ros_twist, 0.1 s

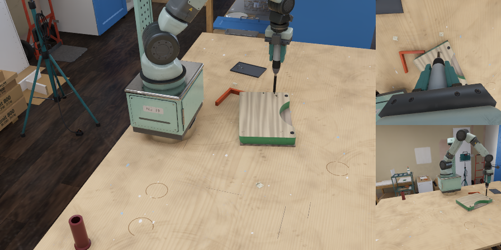R 347 289 972, 1 3 -100, 100 -8 0, 32. Camera 557 -1236 1749, -30 76 -58, 94 34 -5

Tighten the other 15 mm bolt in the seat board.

twist: {linear: {x: 0.000, y: 0.000, z: 0.000}, angular: {x: 0.00, y: 0.00, z: 0.00}}
gripper: {position: 0.000}
